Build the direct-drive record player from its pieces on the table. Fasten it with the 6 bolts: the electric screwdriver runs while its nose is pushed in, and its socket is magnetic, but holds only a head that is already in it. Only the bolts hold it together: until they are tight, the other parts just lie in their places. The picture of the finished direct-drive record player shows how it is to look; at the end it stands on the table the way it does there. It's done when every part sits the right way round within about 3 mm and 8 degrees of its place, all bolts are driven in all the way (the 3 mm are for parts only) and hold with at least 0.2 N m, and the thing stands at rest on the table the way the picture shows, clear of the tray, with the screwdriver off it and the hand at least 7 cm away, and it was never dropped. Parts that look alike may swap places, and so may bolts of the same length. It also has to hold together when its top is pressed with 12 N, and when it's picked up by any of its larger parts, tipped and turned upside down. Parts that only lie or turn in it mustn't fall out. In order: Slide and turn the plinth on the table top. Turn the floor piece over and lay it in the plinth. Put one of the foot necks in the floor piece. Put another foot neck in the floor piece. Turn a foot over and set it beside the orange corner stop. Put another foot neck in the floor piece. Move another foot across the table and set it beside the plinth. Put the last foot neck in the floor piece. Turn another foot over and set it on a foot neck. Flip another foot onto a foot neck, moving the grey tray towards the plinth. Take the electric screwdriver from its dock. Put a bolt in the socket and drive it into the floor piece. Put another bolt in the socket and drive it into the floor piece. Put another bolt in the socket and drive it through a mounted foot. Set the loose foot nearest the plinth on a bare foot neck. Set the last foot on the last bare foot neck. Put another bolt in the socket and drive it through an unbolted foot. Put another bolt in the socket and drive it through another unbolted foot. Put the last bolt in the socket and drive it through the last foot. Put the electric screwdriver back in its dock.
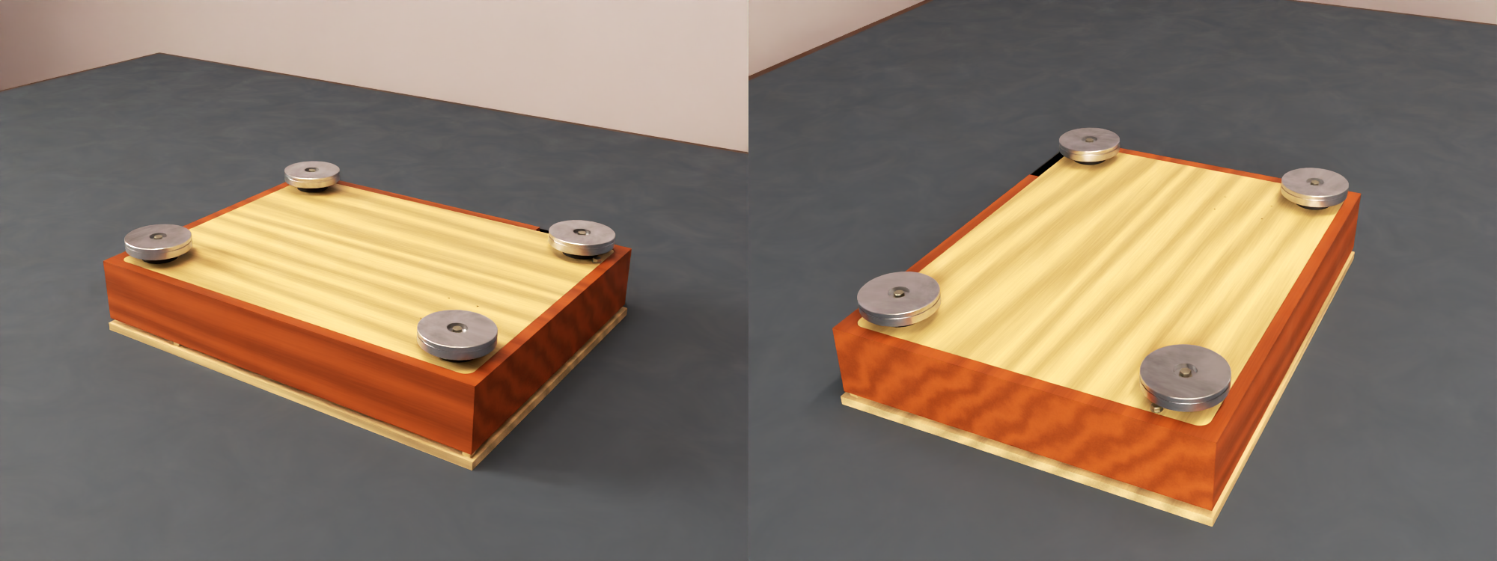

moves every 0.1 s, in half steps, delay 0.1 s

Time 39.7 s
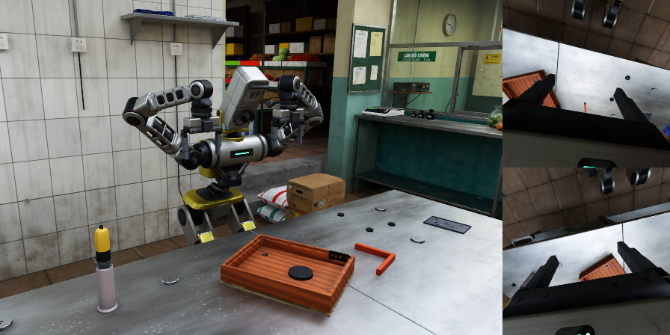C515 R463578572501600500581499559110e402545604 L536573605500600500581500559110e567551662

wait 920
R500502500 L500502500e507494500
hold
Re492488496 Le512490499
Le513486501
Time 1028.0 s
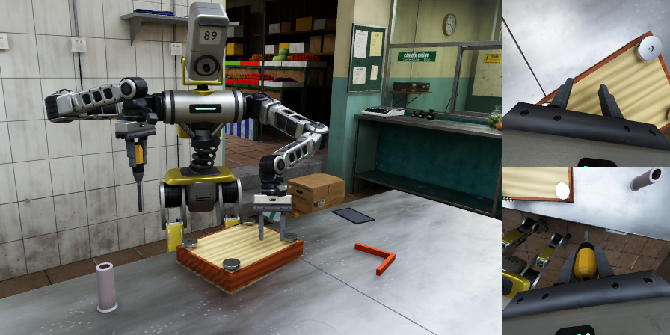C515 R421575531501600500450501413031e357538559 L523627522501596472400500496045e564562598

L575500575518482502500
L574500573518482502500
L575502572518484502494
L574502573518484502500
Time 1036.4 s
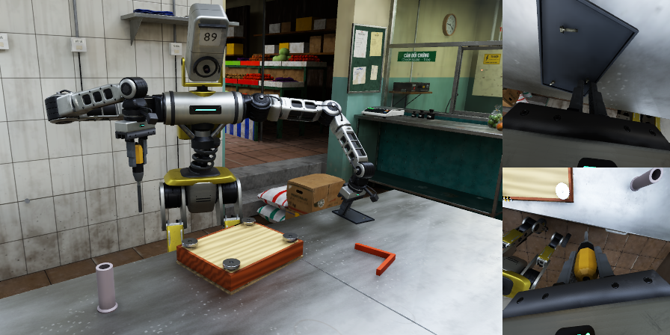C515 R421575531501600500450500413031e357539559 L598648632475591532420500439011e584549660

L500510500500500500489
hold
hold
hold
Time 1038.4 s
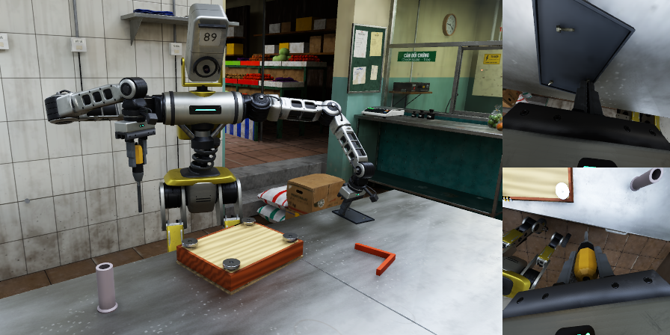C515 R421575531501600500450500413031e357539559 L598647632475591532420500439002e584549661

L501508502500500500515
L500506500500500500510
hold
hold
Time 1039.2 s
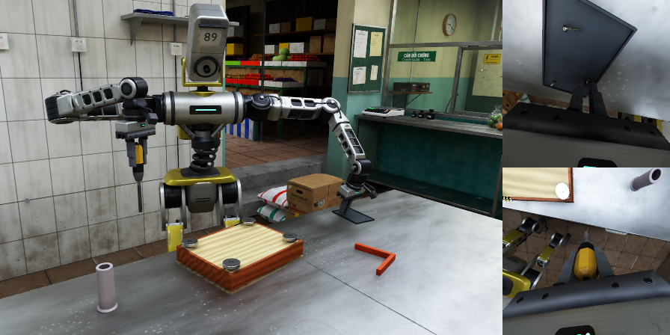C515 R421575531501600500450500413031e357539559 L599647632485597520420501440012e582541669

L502488496466500475500
L501494497482500488500
hold
hold
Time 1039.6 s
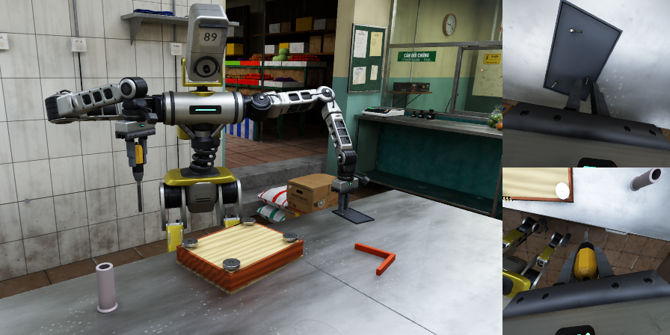C515 R421575531501600500450500413031e357539559 L599645632500600500420500440018e579536675

hold
hold
L500500500
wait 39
L500500500500500500494
L498506501
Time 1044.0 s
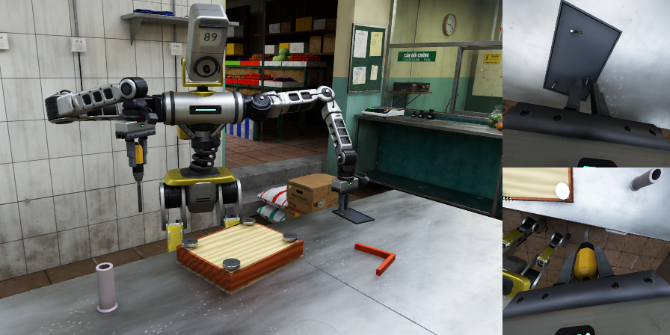C515 R421575531501600500450500413031e357539559 L599645632500600500420500440017e579536675

L497518502
L497524502
L498522501
L501512502
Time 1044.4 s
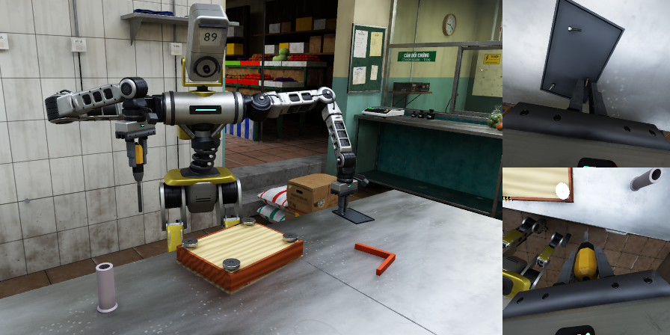C515 R421575531501600500450500413031e357539559 L599648632500600500420500440012e580537674

L501508502500500500488
hold
hold
hold
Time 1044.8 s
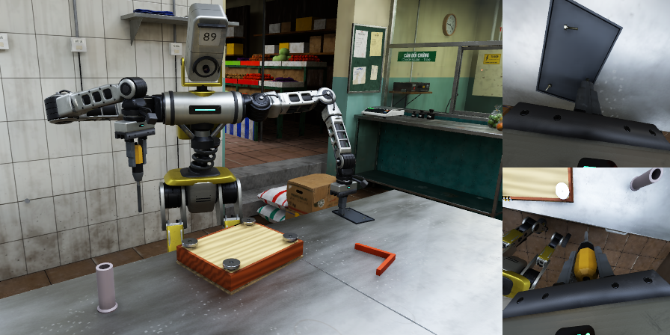C515 R421575531501600500450501413031e357539559 L599648632500600500420500440000e580537674

hold
hold
hold
hold
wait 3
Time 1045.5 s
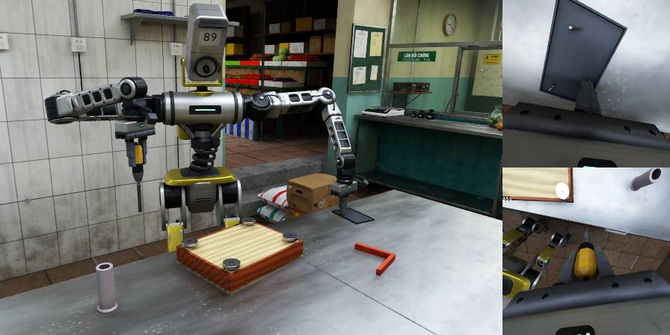C515 R421575531501600500450500413031e357539559 L599648632500600500420500440000e580537674

hold
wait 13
L499508498
R521498503 L494490494
R547498509 L488464489
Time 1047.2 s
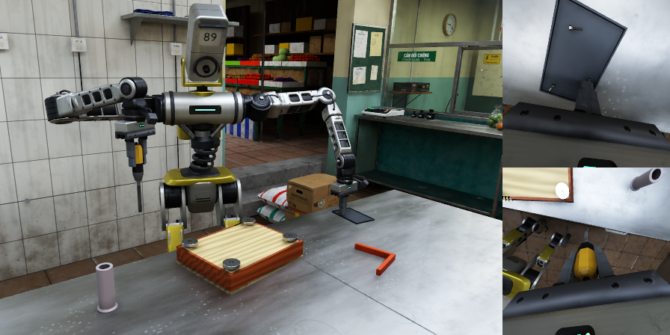C515 R422575531501600500450500413031e358539558 L598648632500600500420500440000e580537674

R569498516 L477448477500514500500
R583496519 L462452465500536500500
R590496519 L453466455500554500500
R592496518 L445480448497562499500
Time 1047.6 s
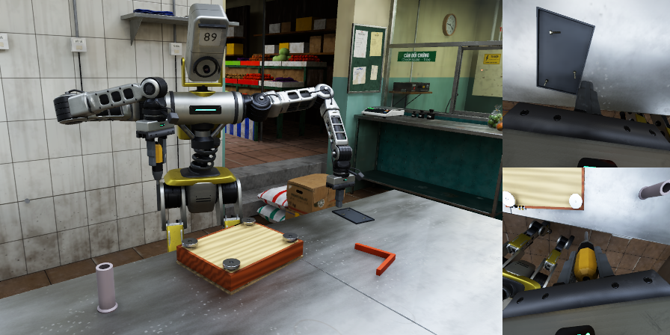C515 R440575535500600500450500413031e371537550 L591638625500600500408500460000e579534676

R589496517 L439488445494564499500
R591498516 L436490444493564500500
R592500518 L435492443491564501500
R591498521 L433492439488564501500
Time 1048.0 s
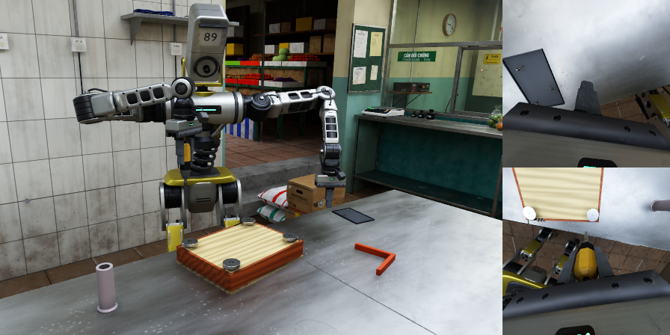C515 R459575539500600500450500413031e389536544 L577635613499600494400500508000e580537673

R591498521e586484492 L427490438485564503500
R592498518 L421488437484562506500
R584496513 L419488434482558510500
R572498510500498500500 L418488432480556513500
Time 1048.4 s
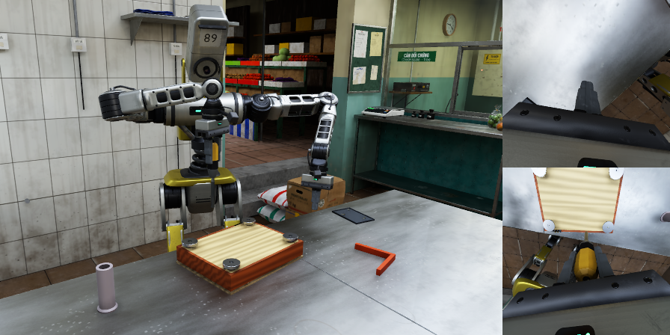C515 R479574543500600500450500413031e408533543 L560633599491598485415500553000e583543667

R552498506 L420488431480554516500
R535498505 L420488431480550521500
R519498504 L420488431480544523500e507532447
L418488432480542528500
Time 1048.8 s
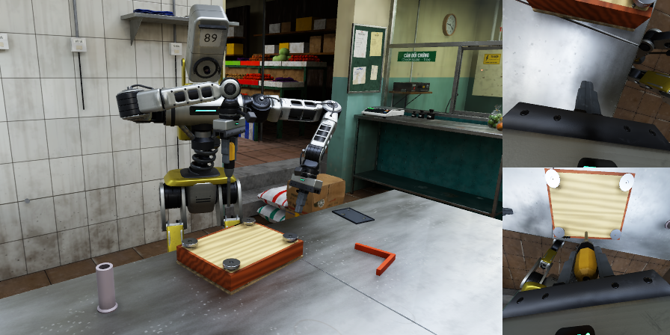C515 R488574544500600500451500413031e417532544 L542630584469593478441500581000e585550657

L418484432481538530500
R500500500 L418484435482534534500
L416482436482532538500
L416482436484528540500
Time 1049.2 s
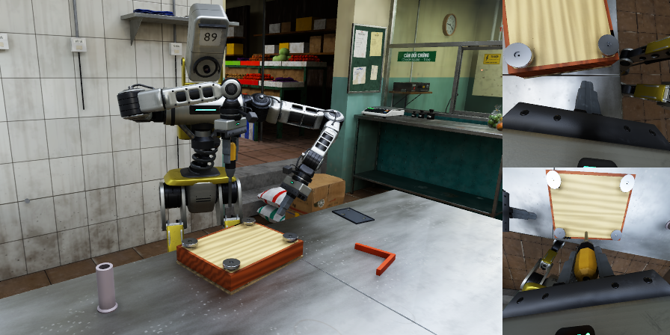C515 R488574544500600500451500413031e417532544 L524627569441578478465499594000e584559643

L416482436486524543500
L415484439486520548500
L415482439486516551500
L417480438487512552500e450570437
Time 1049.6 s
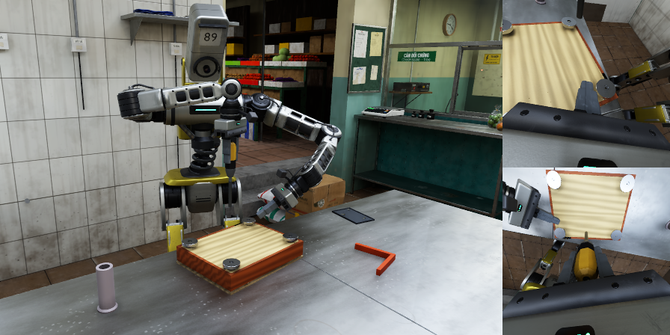C515 R488574544500600500451500413031e417532544 L506623555415550483480500598000e577574629

L426480441490508550500
L440482447491506544500
L454486461493502536500
L468488474496500527500
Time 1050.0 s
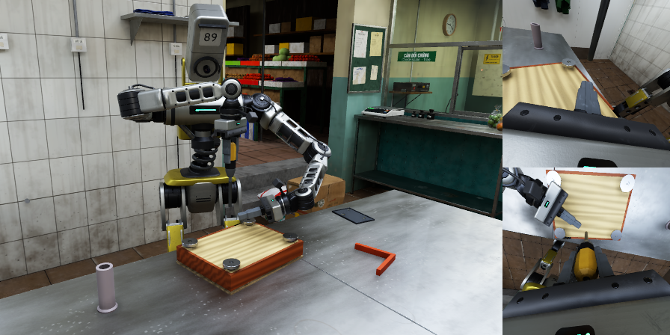C515 R488574544500600500451500413031e417532544 L492619544403518486485500599000e565587618

L483494485497500514500
hold
L500500500
hold
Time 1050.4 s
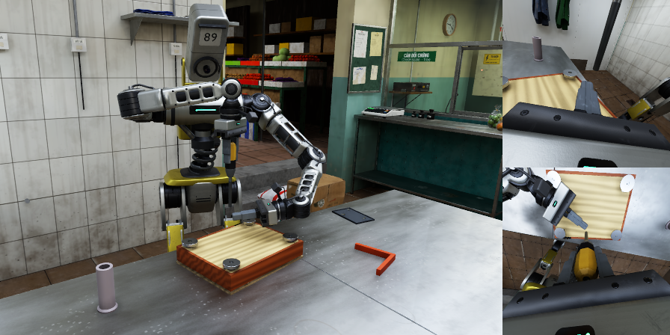C515 R488574544500600500451500413031e417532544 L490618542402512486486500599000e562589616

hold
hold
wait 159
L507486503501500497500
L518464505502500492500
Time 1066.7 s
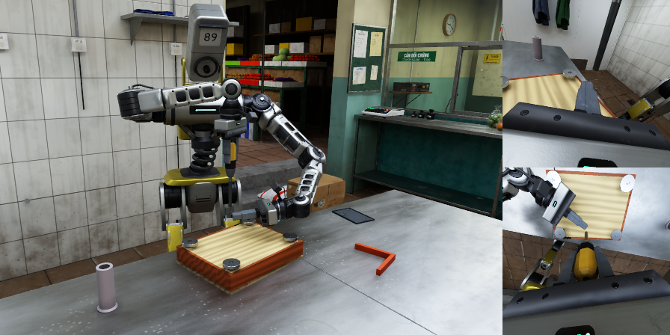C515 R488575544500600500451500413031e417532544 L490617542402513486485500599000e563588617

L534462508504496473500
L549474512508492451500
L566486516513484441500
L580496518515476439500
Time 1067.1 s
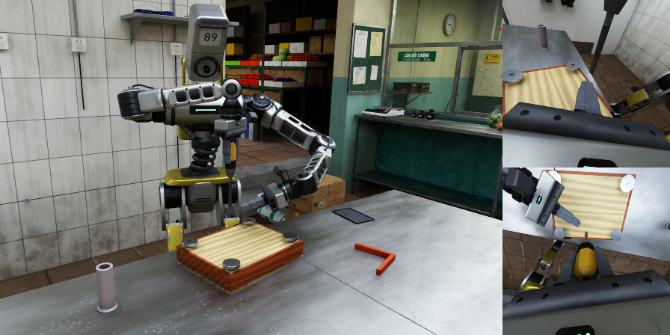C515 R488575544500600500451500413031e417532544 L501611545412544481479500598000e575573621

L584502518516466446500
L581500516519456453500
L575498515520448462500
L573498511519444470500
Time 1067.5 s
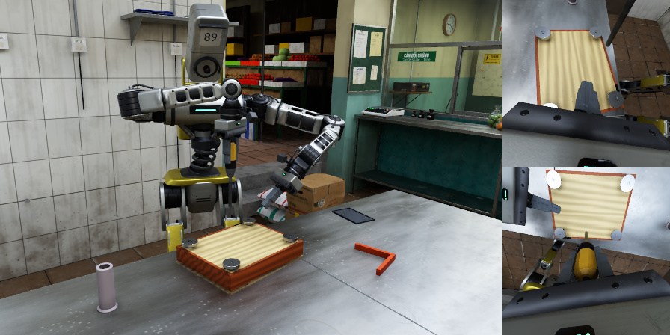C515 R488574544500600500451500413031e417532544 L518611548442574466449500586000e582557630

L568496512517440479500
L564494512516436484500
L558494511515432490500
L557494512511432495500
